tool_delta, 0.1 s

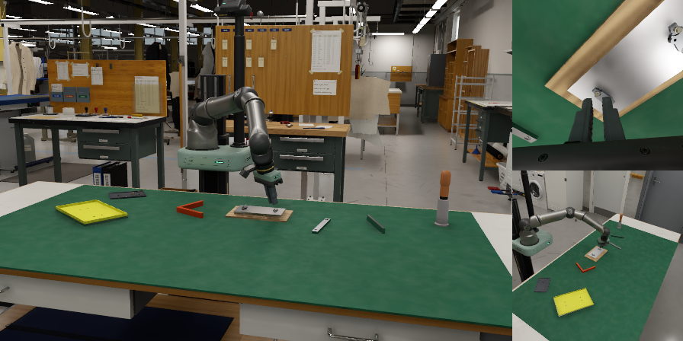R 67 467 1791, 23 96 18, -58 -2 81, 11. Base. Camera 532, 0 20 98, 100 -1 0

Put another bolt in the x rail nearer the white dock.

R500500499500500500500
